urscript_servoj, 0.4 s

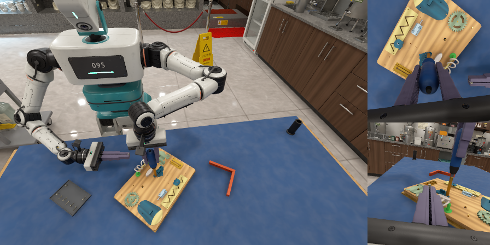R joints 17 37 -54 99 -49 38 -100, 359 50 88, 7 99 -8, 100 -7 0, 2. L joints 92 42 -91 105 -88 90 64, 445 175 170, -1 0 -100, 1 -100 0, 33. Torso joints 354. Base. Camera 801 238 768, -67 12 -73, 15 99 2
servoj([0.2926, 0.6488, -0.9375, 1.7351, -0.8623, 0.6601, -1.7420]) # right
rq_move(252) # right
servoj([1.6140, 0.7312, -1.5922, 1.8364, -1.5362, 1.5729, 1.1180]) # left
rq_move(190) # left
set_torso([0.354])
set_base([0.000, 0.000, 0.0000])

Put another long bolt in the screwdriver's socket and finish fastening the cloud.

servoj([0.2924, 0.6496, -0.9375, 1.7367, -0.8626, 0.6593, -1.7417]) # right
rq_move(255) # right
servoj([1.6224, 0.7310, -1.5855, 1.8374, -1.5271, 1.5832, 1.1923]) # left
rq_move(210) # left
set_base([0.000, 0.000, -0.0003])
